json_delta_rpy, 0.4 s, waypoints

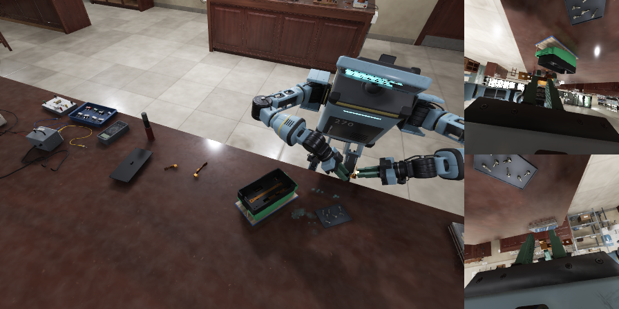R 486 -18 227, 0 79 -62, -100 0 1, 30. L 472 37 250, 1 -84 -54, 100 0 1, 17. Base. Camera 1272 -223 1009, -65 -26 -72, -39 92 1

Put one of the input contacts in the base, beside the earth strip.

{"right": {"position": {"x": -0.8, "y": -42.6, "z": 32.8}, "rotation": {"roll": 0.0, "pitch": 0.2, "yaw": -0.1}}, "left": {"position": {"x": -0.4, "y": 2.6, "z": 1.7}, "rotation": {"roll": 0.0, "pitch": 0.0, "yaw": -0.1}, "grip": 0.00}, "base": {"forward": 0.0, "left": -1.6, "turn_left": -0.1}}
